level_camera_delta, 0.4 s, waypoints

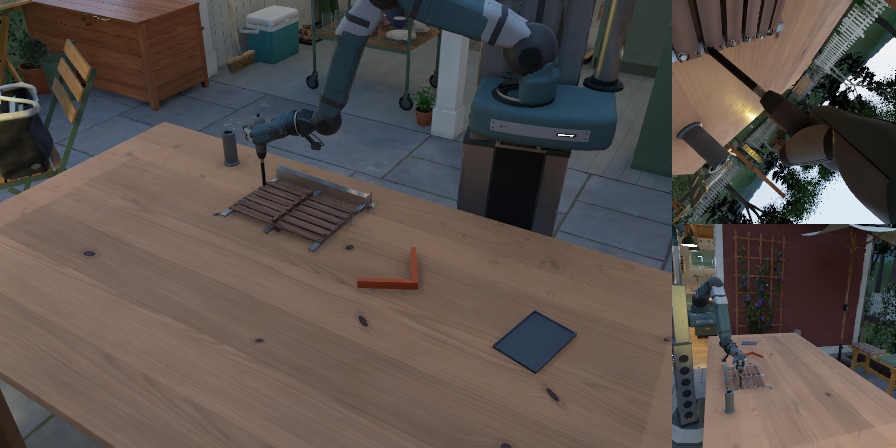R -243 714 1542, -62 13 77, -76 13 -64, 0, tips 35 63 103, 20 37 68, 6 35 70. Base. Camera 880, -1 55 83, 100 1 0

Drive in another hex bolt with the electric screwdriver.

R500501504500500500500t500502499i500509491m500508485 B500500500
